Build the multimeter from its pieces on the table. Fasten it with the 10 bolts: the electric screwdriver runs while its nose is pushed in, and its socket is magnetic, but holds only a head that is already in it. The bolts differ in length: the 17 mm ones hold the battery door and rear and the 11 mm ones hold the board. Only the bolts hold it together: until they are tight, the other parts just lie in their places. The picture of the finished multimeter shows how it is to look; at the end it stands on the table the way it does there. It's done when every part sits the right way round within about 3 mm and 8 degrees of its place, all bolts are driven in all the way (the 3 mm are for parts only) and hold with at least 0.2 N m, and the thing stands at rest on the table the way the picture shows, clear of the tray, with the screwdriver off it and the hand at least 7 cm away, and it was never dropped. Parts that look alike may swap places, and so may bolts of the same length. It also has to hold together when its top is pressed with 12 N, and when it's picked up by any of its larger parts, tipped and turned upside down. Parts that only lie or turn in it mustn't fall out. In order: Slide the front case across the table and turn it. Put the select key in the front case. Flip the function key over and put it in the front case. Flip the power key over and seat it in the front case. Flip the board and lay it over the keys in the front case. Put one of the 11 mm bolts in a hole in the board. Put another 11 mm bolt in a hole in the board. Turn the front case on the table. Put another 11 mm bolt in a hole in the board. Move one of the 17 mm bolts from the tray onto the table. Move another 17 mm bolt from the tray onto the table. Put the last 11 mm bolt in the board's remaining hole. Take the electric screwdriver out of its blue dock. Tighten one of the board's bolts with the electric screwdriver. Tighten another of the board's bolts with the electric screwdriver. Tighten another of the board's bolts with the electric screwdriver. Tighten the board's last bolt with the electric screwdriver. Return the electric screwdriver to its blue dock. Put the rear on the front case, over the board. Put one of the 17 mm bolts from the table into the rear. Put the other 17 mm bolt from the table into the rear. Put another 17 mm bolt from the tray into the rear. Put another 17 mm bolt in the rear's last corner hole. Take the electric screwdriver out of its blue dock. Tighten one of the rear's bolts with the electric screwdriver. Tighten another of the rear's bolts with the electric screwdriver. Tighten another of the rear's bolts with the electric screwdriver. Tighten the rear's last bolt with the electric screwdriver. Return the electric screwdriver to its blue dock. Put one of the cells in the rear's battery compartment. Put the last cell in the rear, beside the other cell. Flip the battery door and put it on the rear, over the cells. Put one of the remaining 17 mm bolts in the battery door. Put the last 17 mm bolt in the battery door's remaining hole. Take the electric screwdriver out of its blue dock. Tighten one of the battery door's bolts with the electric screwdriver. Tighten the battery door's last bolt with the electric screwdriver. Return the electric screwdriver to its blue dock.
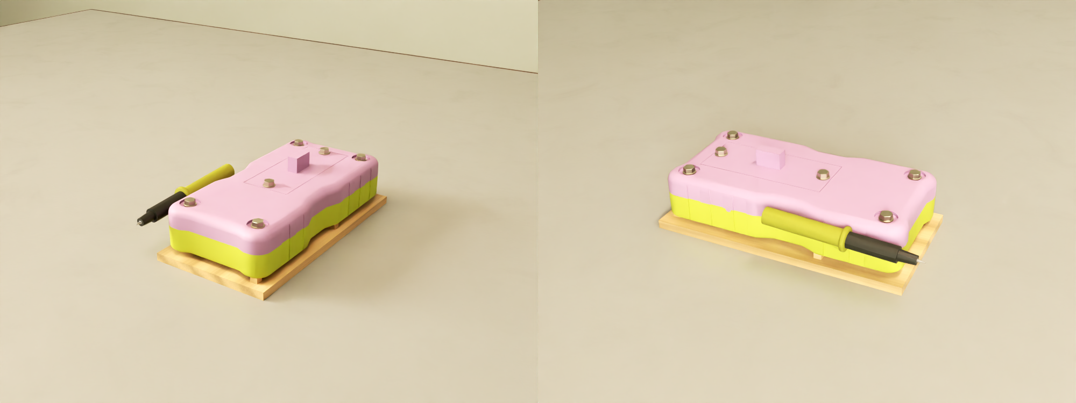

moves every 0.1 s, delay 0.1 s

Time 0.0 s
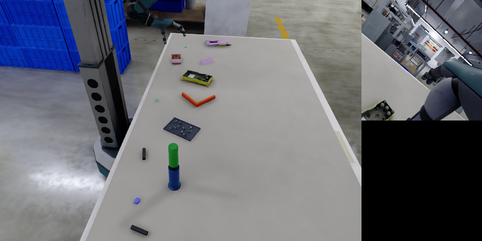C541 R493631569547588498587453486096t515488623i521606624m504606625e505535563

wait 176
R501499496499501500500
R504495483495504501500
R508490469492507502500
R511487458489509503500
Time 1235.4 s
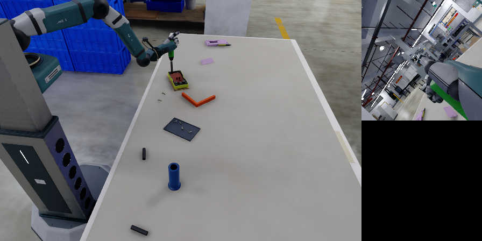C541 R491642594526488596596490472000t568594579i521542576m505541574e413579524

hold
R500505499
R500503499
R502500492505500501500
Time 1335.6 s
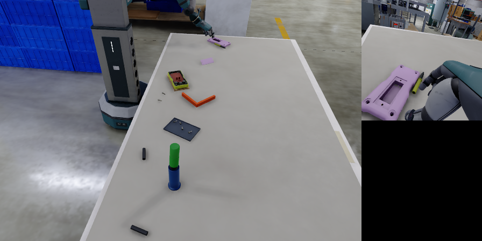C541 R556681696533589531570499428031t515515625i515578626m506544574e464566715

B514500500
hold
hold
hold
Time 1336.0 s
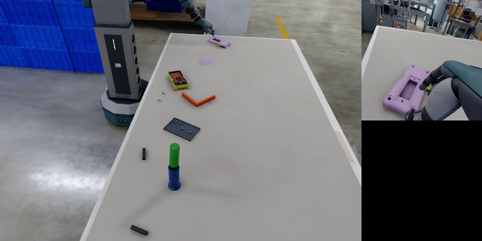C541 R557681706533589531570499428031t515515625i515578626m506544574e465566723

hold
hold
hold
hold
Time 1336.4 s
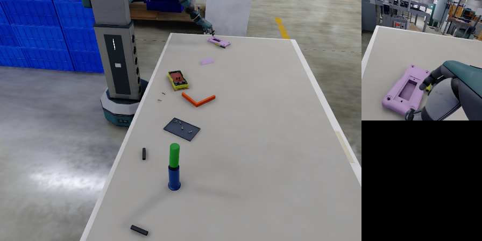C541 R557681706533589531570499428031t515515625i515578626m506544574e465566723

hold
hold
hold
hold
hold
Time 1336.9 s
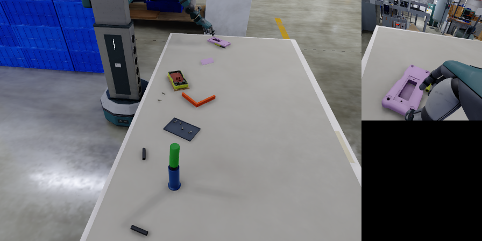C541 R557681706533589531570499428031t515515625i515578626m506544574e465566723

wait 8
R503505504
R508513508501499500500
R511520512
R513524513502499499500
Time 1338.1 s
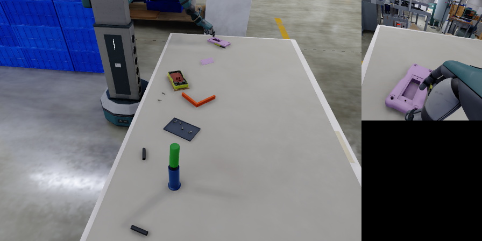C541 R559684708532589532570500429031t515515625i515578626m506544574e466569723

R509522511
R504518506
R501510501
R500504500
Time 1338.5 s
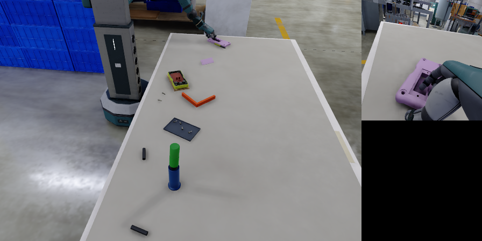C541 R563692712533588533571500429031t515515625i515578626m506544574e468578725

hold
Rt500503500i500497500
Rt500512500i500488500
Rt500512500i500488500
Rt500512500i500487500
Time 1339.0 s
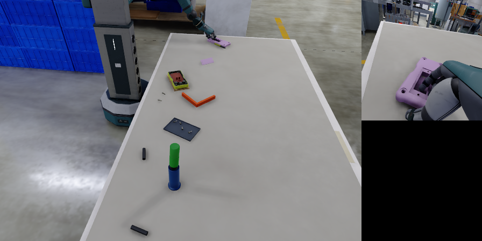C541 R563693712533588533571500429028t515517625i515576626m506544574e468579725

R500500500t500509500i500494500
Rt500500499i500497499
Rt500504498i501493498m500500499
Rt501510497i502488496m500500497
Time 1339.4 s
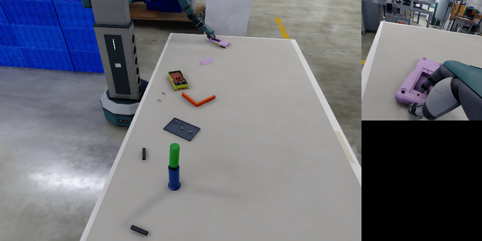C541 R563693712533588533571500429012t515527625i515566626m506544574e468579725

Rt501514497i502486496
Rm500500497
Rm500500497
Rt501513496m500500497
Rm500500497
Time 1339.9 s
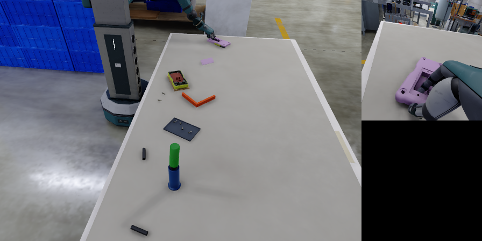C541 R563693712533588533571500429012t515528624i515564625m506544570e468579725

Rm500500497
Rm500500497
Rm500500497
Rm500500497
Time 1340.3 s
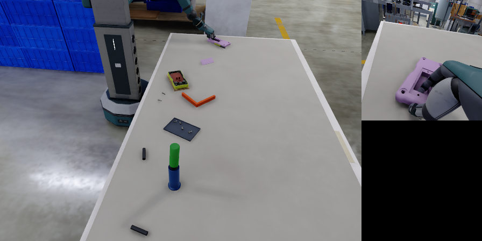C541 R563693712533588533571500429012t515528624i515564625m506544566e468579725

R501500501502503498500m500501498
R501501502505505495500t501513497
R501501502506506494500
R502501502506506493500
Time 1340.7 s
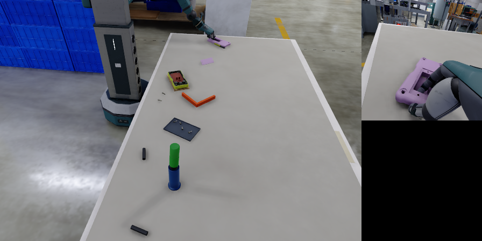C541 R563693712537586535568500427012t515528624i515564625m506545563e469580725

R502501502506506493500
R502502502506506492500
R502501502506506492500
R501501502507506492500
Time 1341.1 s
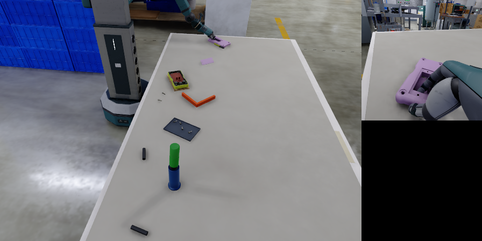C541 R564693713549579538561500421012t515528624i515564625m506545563e469582726

R501501502506505492500
R501502502505504493500
R501501501503503496500
hold
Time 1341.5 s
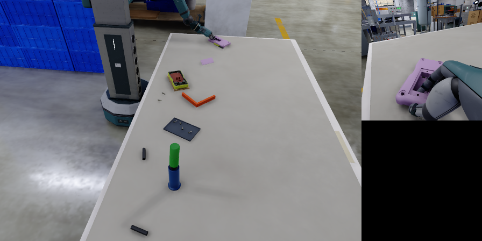C541 R565693714559571540556500417012t515528624i515564625m506545563e469585726

hold
R500500501500500500500
hold
Rt501507498i501493498
Rt500501500i500499500
Rt500498500i500502500
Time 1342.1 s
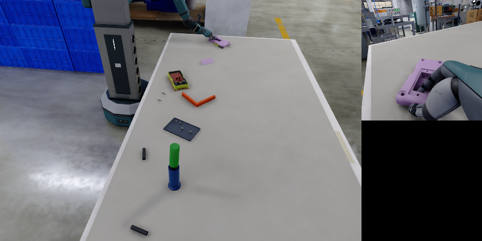C541 R566693714561568540555501416012t515528624i515565625m506545563e469585726

Rt500496500i500504500
Rt500492500i500509500m500500502
R500500500i500509500m500499506
Rt500496500i500505500m500500506
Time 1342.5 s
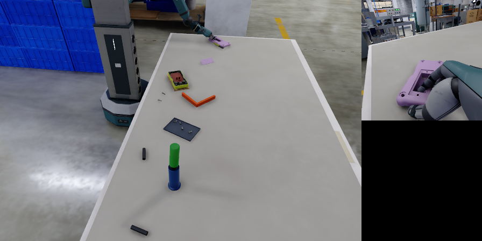C541 R566693714561568540555501416019t515523624i515570626m506545564e469585726

Rm500500506
Rt501500500i500499500m500499505
Rm500499504
R500495500t501497500i500502500m500500502
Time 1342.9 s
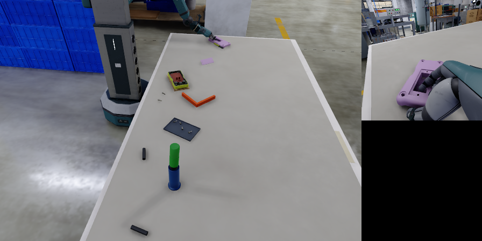C541 R566693714561568540555501416026t514519624i515575626m506544571e469585726

R500485500m500500502
R495478496t500497500i500504500
R485479489499501500500t500498500i500502500
R479485485498502500500
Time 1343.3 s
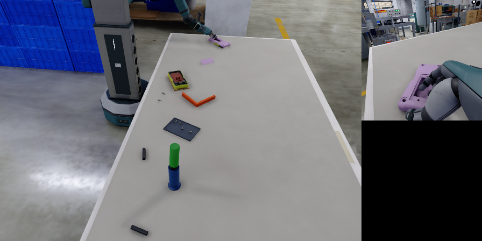C541 R565688713561568540554500416029t515517624i515577626m506543574e469580726

R478491486498502501500
R483496491
hold
R498500499
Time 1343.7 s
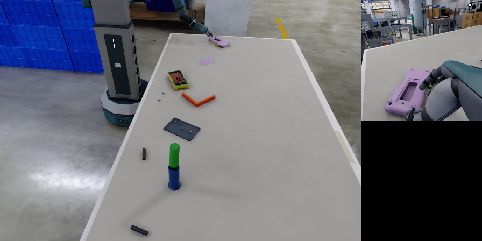C541 R557683708562570537553499415030t515516624i515578626m506543575e467572723

hold
R500500500
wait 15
R500500499
R500499490498500502500
